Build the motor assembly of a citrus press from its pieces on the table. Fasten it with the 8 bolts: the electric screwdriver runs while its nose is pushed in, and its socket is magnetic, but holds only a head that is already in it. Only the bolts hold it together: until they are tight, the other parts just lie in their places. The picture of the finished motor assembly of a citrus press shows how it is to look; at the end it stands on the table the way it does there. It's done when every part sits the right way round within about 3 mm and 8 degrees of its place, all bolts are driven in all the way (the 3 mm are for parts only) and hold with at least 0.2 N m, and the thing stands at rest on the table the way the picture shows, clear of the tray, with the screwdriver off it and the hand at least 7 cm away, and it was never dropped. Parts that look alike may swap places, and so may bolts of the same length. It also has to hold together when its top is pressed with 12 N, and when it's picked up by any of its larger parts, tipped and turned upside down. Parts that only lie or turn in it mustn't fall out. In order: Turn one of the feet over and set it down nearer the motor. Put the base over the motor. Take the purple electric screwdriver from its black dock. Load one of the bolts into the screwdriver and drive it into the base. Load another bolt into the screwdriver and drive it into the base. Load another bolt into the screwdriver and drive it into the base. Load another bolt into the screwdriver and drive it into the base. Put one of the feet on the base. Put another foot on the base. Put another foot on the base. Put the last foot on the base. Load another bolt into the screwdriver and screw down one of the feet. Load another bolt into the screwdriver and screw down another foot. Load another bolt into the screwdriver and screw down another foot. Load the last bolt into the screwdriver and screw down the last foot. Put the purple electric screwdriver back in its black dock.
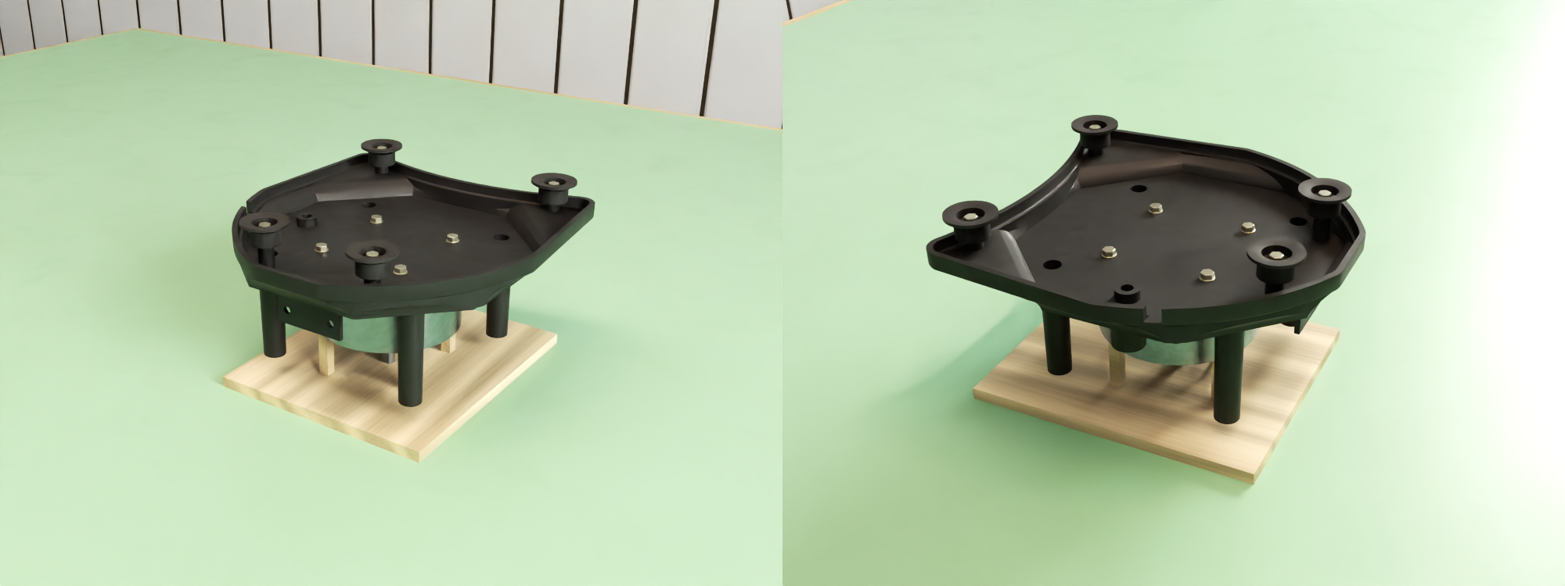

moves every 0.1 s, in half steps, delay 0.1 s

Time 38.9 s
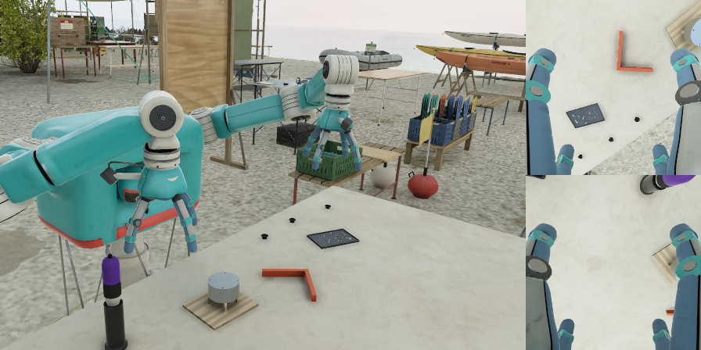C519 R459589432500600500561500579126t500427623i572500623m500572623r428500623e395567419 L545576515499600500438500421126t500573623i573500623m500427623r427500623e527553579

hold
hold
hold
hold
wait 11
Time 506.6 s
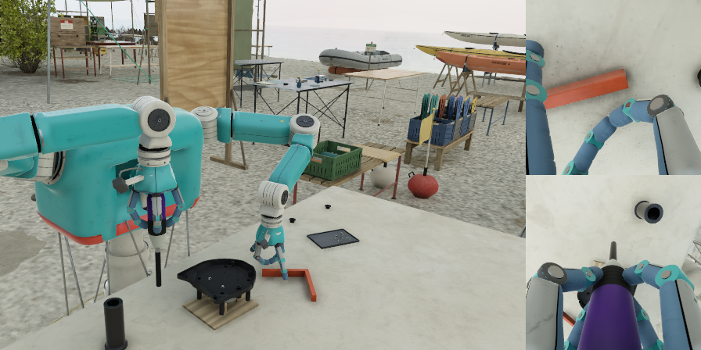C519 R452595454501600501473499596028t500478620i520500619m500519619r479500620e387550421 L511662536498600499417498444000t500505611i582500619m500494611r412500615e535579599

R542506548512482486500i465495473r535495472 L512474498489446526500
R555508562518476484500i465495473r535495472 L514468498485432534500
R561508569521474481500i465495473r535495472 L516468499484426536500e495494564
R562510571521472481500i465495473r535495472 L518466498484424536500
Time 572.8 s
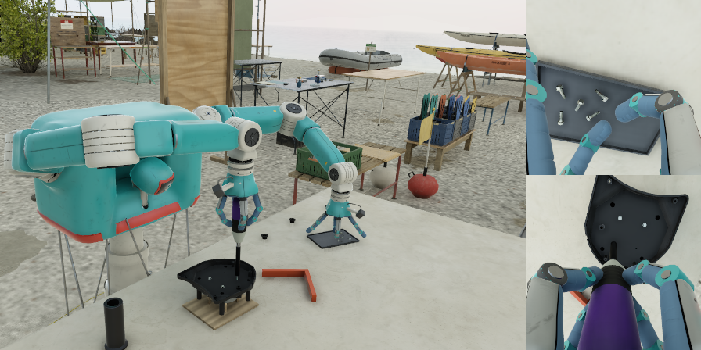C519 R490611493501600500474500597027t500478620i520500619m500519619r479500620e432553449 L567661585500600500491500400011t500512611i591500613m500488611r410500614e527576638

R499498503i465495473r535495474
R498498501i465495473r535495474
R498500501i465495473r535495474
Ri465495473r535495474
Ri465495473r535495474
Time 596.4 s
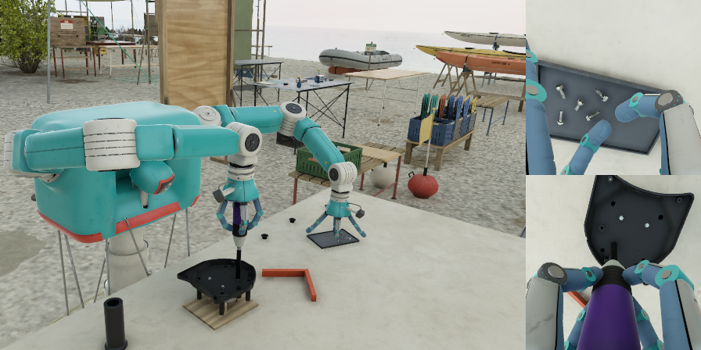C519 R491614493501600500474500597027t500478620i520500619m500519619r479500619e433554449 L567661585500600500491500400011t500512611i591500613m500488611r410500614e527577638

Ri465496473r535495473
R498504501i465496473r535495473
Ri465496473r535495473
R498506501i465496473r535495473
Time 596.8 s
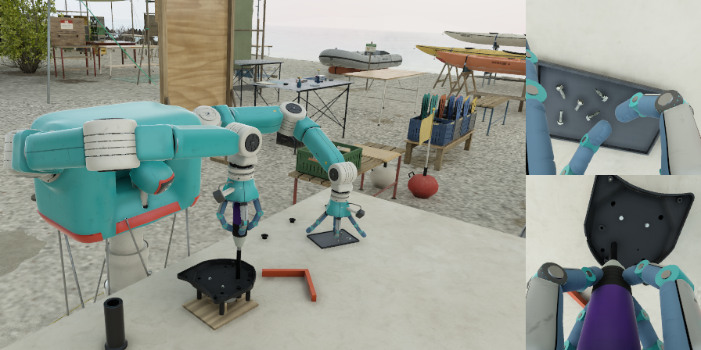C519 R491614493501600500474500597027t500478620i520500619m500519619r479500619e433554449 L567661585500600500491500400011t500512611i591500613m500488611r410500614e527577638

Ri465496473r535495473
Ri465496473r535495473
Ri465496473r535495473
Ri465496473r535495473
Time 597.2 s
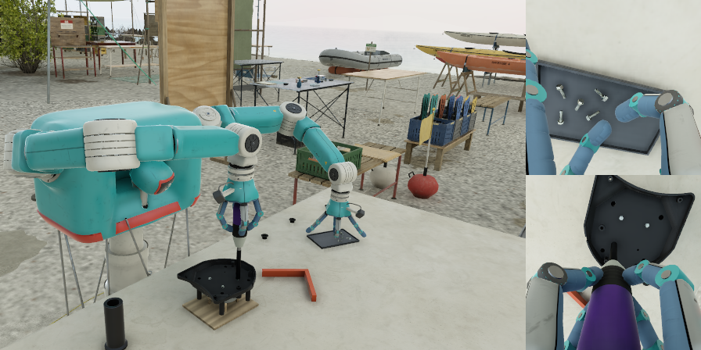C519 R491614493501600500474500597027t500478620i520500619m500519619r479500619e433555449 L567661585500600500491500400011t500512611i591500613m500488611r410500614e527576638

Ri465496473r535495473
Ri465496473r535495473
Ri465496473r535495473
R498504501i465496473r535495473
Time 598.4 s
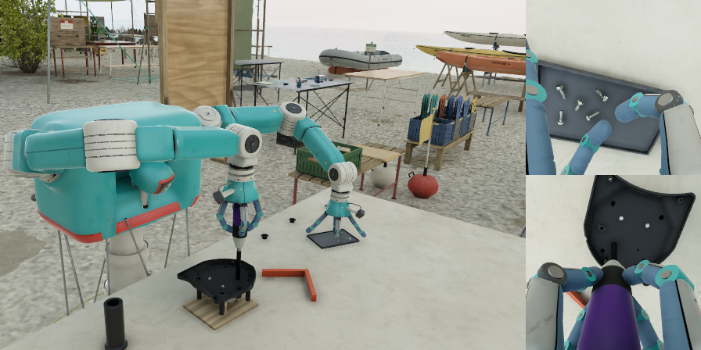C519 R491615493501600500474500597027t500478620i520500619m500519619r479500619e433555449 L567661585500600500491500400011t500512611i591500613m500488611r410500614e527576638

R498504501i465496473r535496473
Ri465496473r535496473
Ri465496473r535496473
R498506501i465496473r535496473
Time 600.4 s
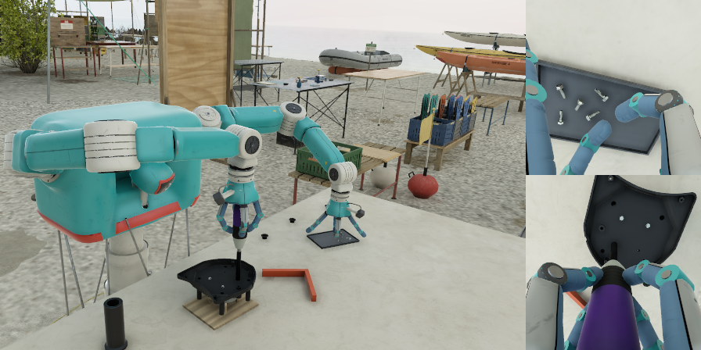C519 R491615493501600500474500597027t500478620i520500619m500519619r479500619e433555449 L567661585500600500491500400011t500512611i591500613m500488611r410500614e527576638

R498506501i466496474r535496474
Ri466496474r535496473
R498504501i466496474r535496473
Ri466496474r535496473
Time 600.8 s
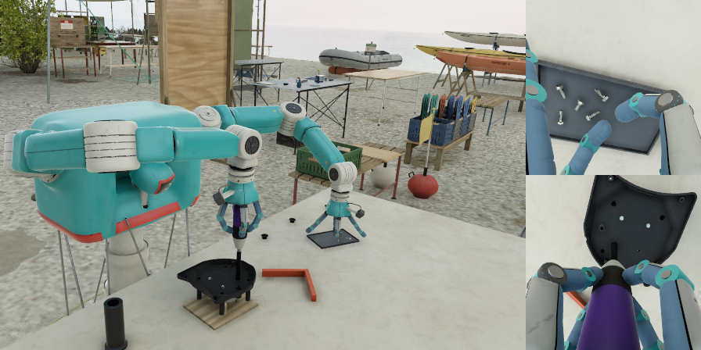C519 R491615493501600500474500597027t500478620i520500619m500519619r479500619e433555449 L567661585500600500491500400011t500512611i591500613m500488611r410500614e527576638

Ri466496474r535496473
Ri466496474r535496473
Ri466496474r535496473
Ri466496474r535496473
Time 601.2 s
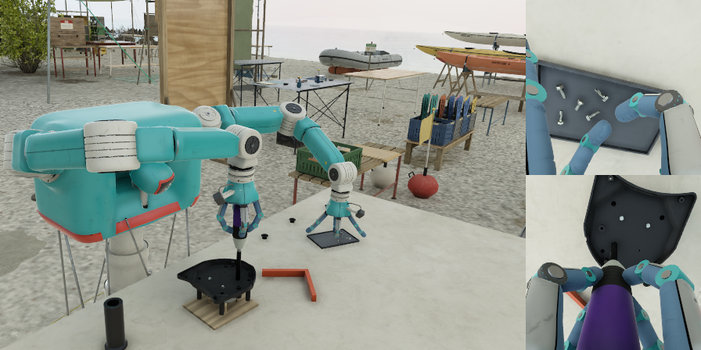C519 R491615493501600500474500597027t500478620i520500619m500519619r479500619e433555449 L567661585500600500491500400011t500512611i591500613m500488611r410500614e527576638

Ri466496474r535496473
Ri466496474r535496473e501514497
Ri466496474r535496473
Ri466496474r535496473
Ri466496474r535496473
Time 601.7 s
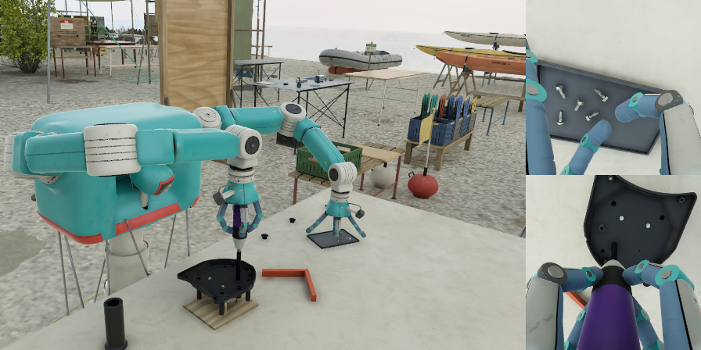C519 R491615493501600500474500597027t500478620i520500619m500519619r479500619e433556448 L567661585500600500491500400011t500512611i591500613m500488611r410500614e527577638

Ri466496474r535496473
Ri466496474r535496473
Ri466496474r535496473
Ri466496474r535496473
Ri466496474r535496473
Ri466496474r535496473
Ri466496474r535496473
Ri466496474r535496473
Ri466496474r535496473
Ri466496474r535496473
Ri466496474r535496473
Ri466496474r535496473
Ri466496474r535496473
Ri466496474r535496473
Ri466496474r535496473
Ri466496474r535496473
Ri466496474r535496473
Ri466496474r535496473
Ri466496474r535496473
Ri466496474r535496473
Ri466496474r535496473
Ri466496474r535496473
Ri466496474r535496473
Ri466496474r535496473
Ri466496475r535496473
Ri466496475r535496473
Ri466496475r535496473
Ri466496475r535496473
Ri466496475r535496473
Ri466496475r535496473
Ri466496475r535496473
Ri466496475r535496473
Ri466496475r535496473
Ri466496475r535496473
Ri466496475r535496473
Ri466496475r535496473
Ri466496475r535496473
Ri466496475r535496473
Ri466496475r535496473
Ri466496475r535496473
Ri466496475r535496473
Ri466496475r535496473
Ri466496475r535496473
Ri466496475r535496473
Ri466496475r535496473
Ri466496475r535496473
Ri466496475r535496473
Ri466496475r535496473
Ri466496475r535496473
Ri466496475r535496473
Ri466496475r535496473
Ri466496475r535496473
Ri466496475r535496473
Ri466496475r535496473
Ri466496475r535496473
Ri466496475r535496473
Ri466496475r535496473
Ri466496475r535496473
Ri466496475r535496473
Ri466496475r535496473
Ri466496475r535496473
Ri466496475r535496473
Ri466496475r535496473
Ri466496475r535496473
Ri466496475r535496473
Ri466496475r535496472
Ri466496475r535496472
Ri466496475r535496473
Ri466496475r535496473 L502498499
Ri466496475r535496472 L506502500500498500500
Ri466496475r535496472 L513510500500494500500
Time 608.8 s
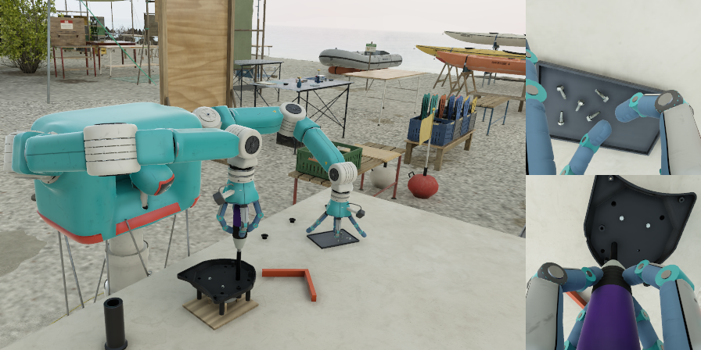C519 R491615493501600500474500597027t500478620i520500619m500519619r479500619e433556448 L568662585500600500492500400011t500512611i591500613m500488611r410500614e527577637

Ri466496475r535496472 L517516501500494500500
Ri466496475r535496472 L515518502500494500500
Ri466496475r535496472 L509520501
Ri466496475r535496472 L504518501
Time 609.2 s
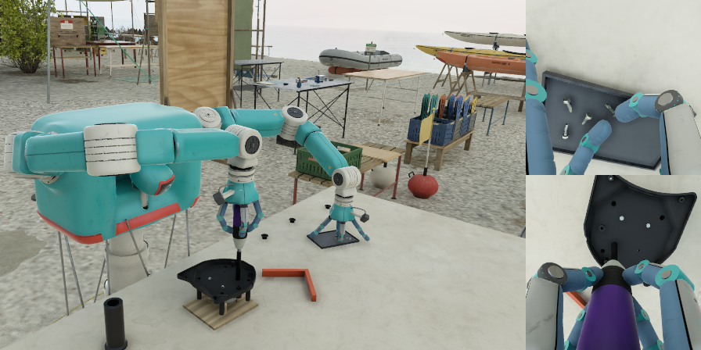C519 R491615493501600500474500597027t500478620i520500619m500519619r479500619e433556448 L571667586499600500495500400011t500512611i591500613m500488611r409500613e528580635

Ri466496475r535496472 L503512501
Ri466496475r535496472 Lr496500497
Ri466496475r535496472 L499504503i505500496m500501500r495500496
Ri466496475r535496472 Lt500496501m500505500r496500497
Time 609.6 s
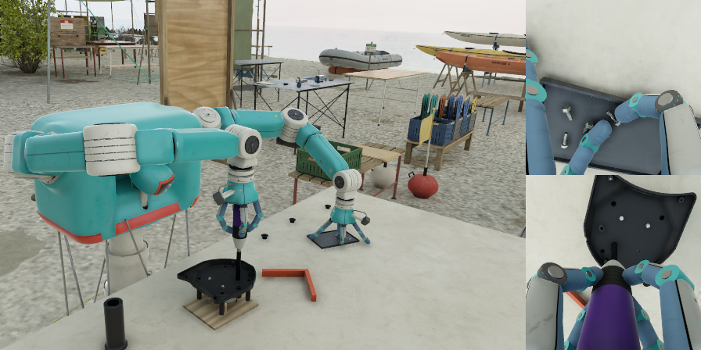C519 R491615493501600500474500597027t500478620i520500619m500519619r479500619e433556448 L571667585499600500495499400009t500511610i593500612m500488611r405500609e528581634

Ri466496475r535496472 Lt500496501r498500498
Ri466496475r535496472 L499502504t500496501m500505500
Ri466496475r535496472 L500502506t500496501m500505500
Ri466496475r535496472 L500502506m500503500
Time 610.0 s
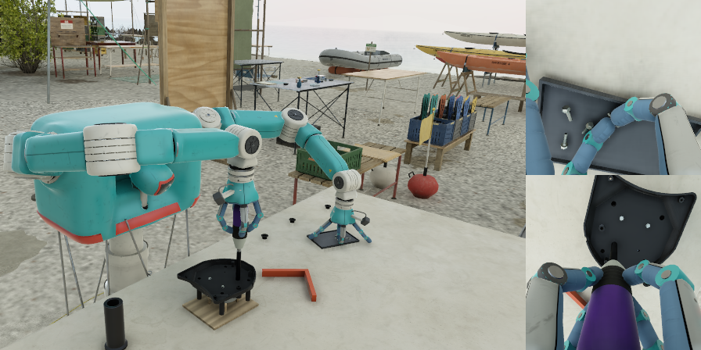C519 R491615493501600500474500597027t500478620i520500619m500519619r479500619e433556448 L571668586499600500495500400000t500506611i596500609m500494611r404500609e528581635

Ri466496475r535496472 Lt500499499m500503498r501500500
Ri466496475r535496472 L500502506t500498497i497500503m500504496r503500503
Ri466496475r535496472 Li495500504r505500504
Ri466496475m500469478r535496472 Lt500497498i494500505m500504497r506500505
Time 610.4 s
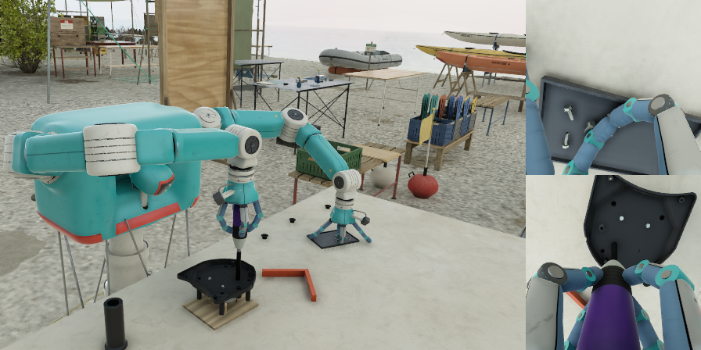C519 R491615493501600500474500597027t500478620i520500619m500519619r479500619e433556448 L571668586499600500496500400000t500506610i592500612m500494610r405500609e528581635

Ri466496476r535496473 Li495500504
Ri466496476r535496473 Li495500504r505500504
Ri466496475r535496472
Ri466496475r535496472 L499494503i498500502
Ri466496475r535496472 L499482503
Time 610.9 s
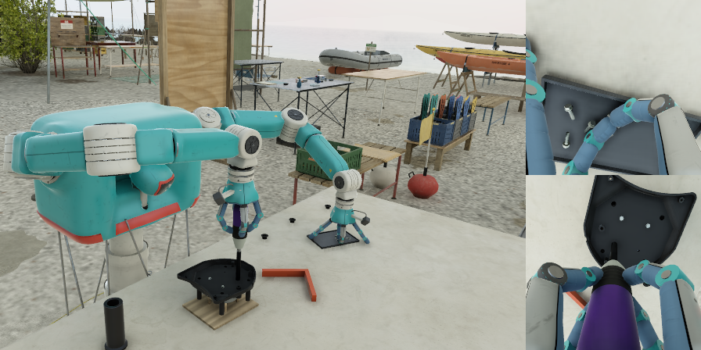C519 R491615493501600500474500597027t500478620i520500619m500519619r479500619e433556448 L571667586499600500496500400000t500505610i589500615m500494610r406500610e528581635

Ri466496475r535496472 L499472503r505500504
Ri466496475r535496472 L498468501r505500504
Ri466496475r535496472 L498474501r505500504
Ri466496475r535496472 Lr505500504
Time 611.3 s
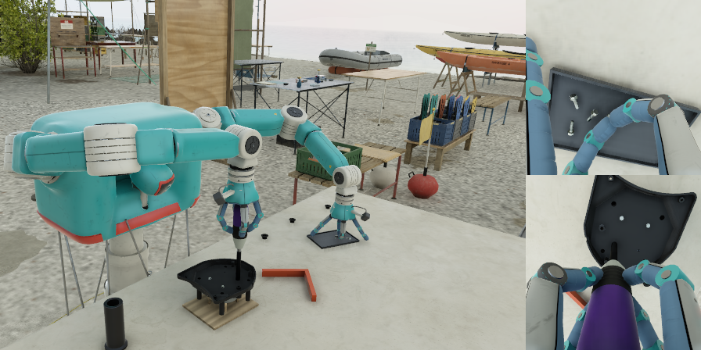C519 R491615493501600500474500597027t500478620i520500619m500519619r479500619e433556448 L571662587500600500495500400000t500505610i587500616m500494610r411500615e527578637

Ri466496475r535496472 Lm500504498r502500502
Ri466496475r535496472 Lr499500500
Ri466496476r535496473
Ri466496475r535496472 Lt500497498
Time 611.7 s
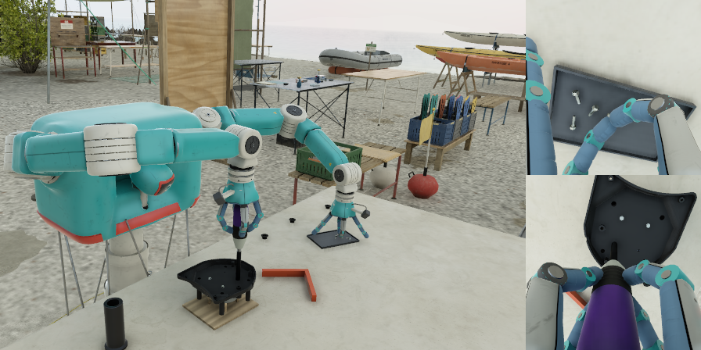C519 R491615493501600500474500597027t500478620i520500619m500519619r479500619e433556448 L571662587500600500495500400000t500505611i587500616m500494611r414500617e527578637

Ri466496475r535496472 Lr501500500
Ri466496475r535496472 Lr502500501
Ri466496475r535496472 Lr503500502
Ri466496475r535496472 L500496500r504500502
Ri466496475r535496472
Ri466496476r535496473
Ri466496476r535496473 Lr501500501
Ri466496475r535496472
Ri466496475r535496472
Ri466496475r535496472
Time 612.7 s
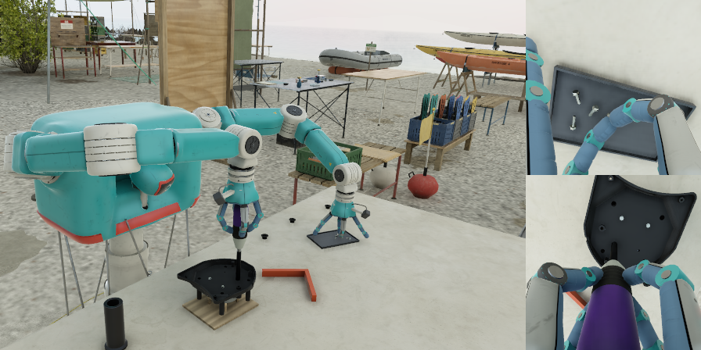C519 R491615493501600500474500597027t500478620i520500619m500519619r479500619e433556448 L571662587500600500495500400000t500505611i587500616m500494611r419500619e527578637

Ri466496476r535496473
Ri466496476r535496473
Ri466496475r535496472
Ri466496475r535496472
Ri466496475r535496472
Ri466496476r535496473
Ri466496476r535496473
Ri466496475r535496472
Ri466496475r535496472
Ri466496476r535496473
Ri466496476r535496473
Ri466496476r535496473
Ri466496475r535496472
R498498501i466496475r535496472 L494488495497496503500
R496488501i466496476r535496473 L491474490494490506500
R498478501i466496476r535496473 L478452482487482512500
R498470501501498497500i466496475r535496472 L461434470481474521500
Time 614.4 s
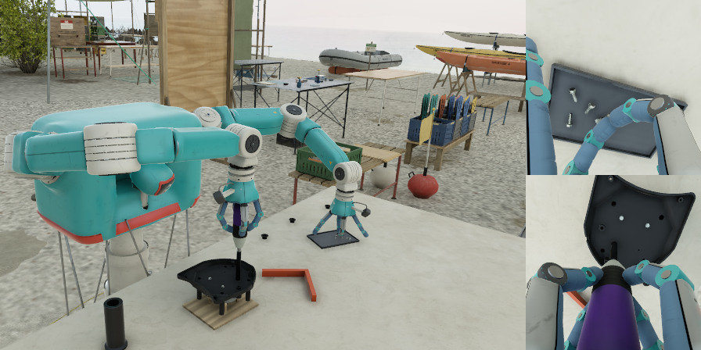C519 R490614492500600500474500597027t500478620i521500620m500519619r479500619e433556449 L568657584495600495503495400000t500505611i587500616m500494611r419500619e527576638

R501452504505494494500i466496475r535496473 L445440457481470527500
R502446506508488491500i466496475r535496473 L431460446482468531500
R505456509513482488500i466496475r535496473 L427476439485470534500e503496495
R506470513518476484500i466496475r535496473 L428482439485470534500
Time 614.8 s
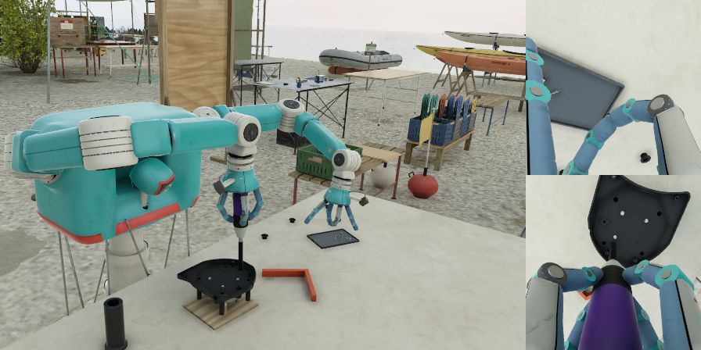C519 R492605494506600507466496594027t500478620i521500620m500519619r479500619e430552447 L555648573476595479528486405000t500505611i587500616m500494611r419500619e526574639

R509486516523470480500i466496475r535496473 L427484435485470534500
R510500518526466477500i466496475r535496473 L423486434486472536500
R510502518528464475500i466496475r535496473 L425484433485472534500
R508504518528464475500i466496475r535496473 L423484434485470534500
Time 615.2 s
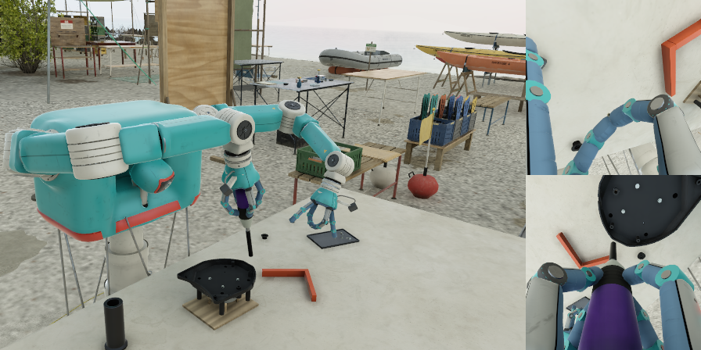C519 R494605498518594528443487581027t500478620i521500620m500519619r479500619e427559440 L538645558460584463551487415000t500505611i587500616m500494611r419500619e526576638

R510502520526466475500i466496475r535496473 L423484434485470534500t500497497
R514500525524468476500i466496475r535496473 L425486435485470534500
R517498528523472478500i466496475r535496473 L428486437485472532500e503516495
R521496533520474483500i466496475r535496473 L427484441487474531500
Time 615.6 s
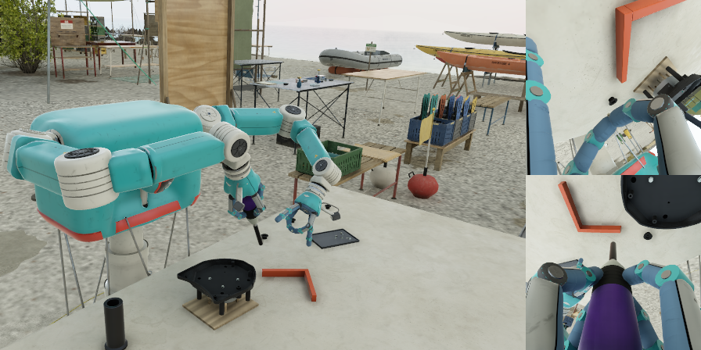C519 R498605503524583550423485562027t500478620i521500619m500519619r479500619e425570437 L522642543451567445571494430000t500505611i587500616m500494611r419500619e527580637

R520494531513482488500i466496475r535496473 L440486456489480524500
R517490528508488491500i466496474r535496473 L461490470493486517500
R512490526505494494500i466496474r535496473 L479494486497492509500
R509492522i466496474r535496473
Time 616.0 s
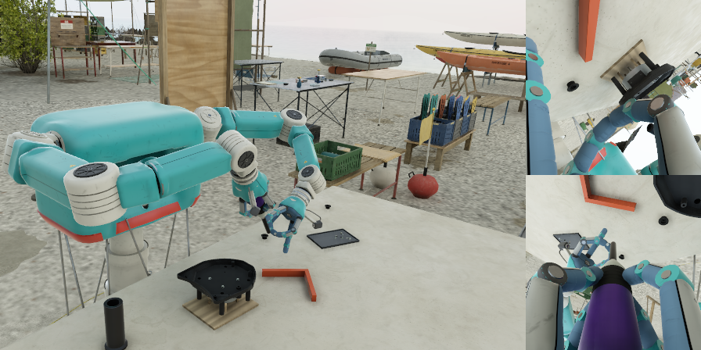C519 R502605510524578558416486553027t500478620i521500619m500519619r479500619e429575440 L513640536449557436579501438000t500505610i587500616m500494611r419500619e527583636

R506492513i466496474r535496473
Ri466496474r535496473 L499496503497500499500
Ri466496474r535496473 L498496501
Ri466496474r535496473 L498496501500500500500
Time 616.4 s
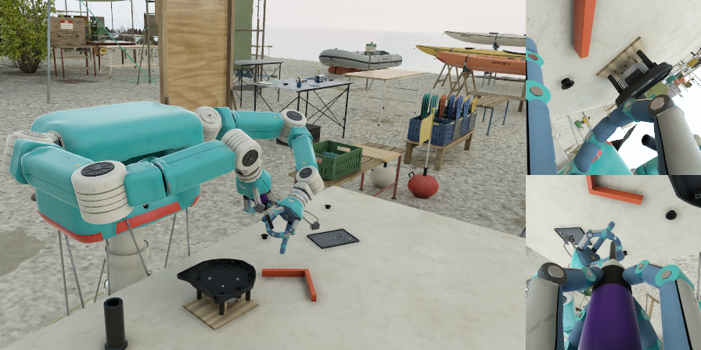C519 R503604511524578558416486553027t500478620i521500619m500519619r479500619e430574441 L513640536449557435579500439000t500505610i587500616m500494611r419500619e527583637

Ri466496474r535496473
Ri466496474r535496473
Ri466496474r535496473
Ri466496474r535496473 Lm500503498
Ri466496474r535496473
Ri466496474r535496473
Ri466496474r535496473
Ri466496474r535496473
Ri466496474r535496473
Ri466496474r535496473
Ri466496474r535496473
Ri466496474r535496473
Ri466496474r535496473
Ri466496474r535496473
Ri466496474r535496473
Ri466496474r535496473
Ri466496474r535496473
Ri466496474r535496473
Ri466496474r535496473
Ri466496474r535496473
Ri466496474r535496473
Ri466496474r535496473
Ri466496474r535496473
Ri466496474r535496473
Ri466496474r535496473 Lm500503499
Ri466496474r535496473
Ri466496474r535496473
